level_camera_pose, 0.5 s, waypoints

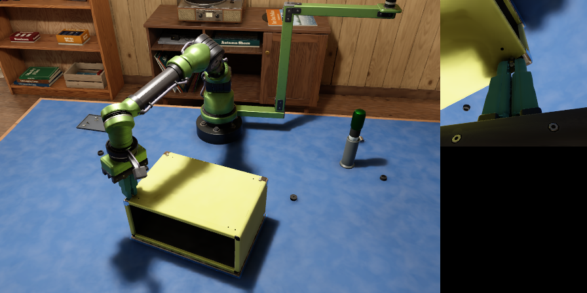R -234 650 672, -6 100 5, -70 -1 -72, 6. Camera 814, -1 61 79, 100 1 0
R441663418494600505430499428006

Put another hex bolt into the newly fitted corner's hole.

R443663419501600508401500517000
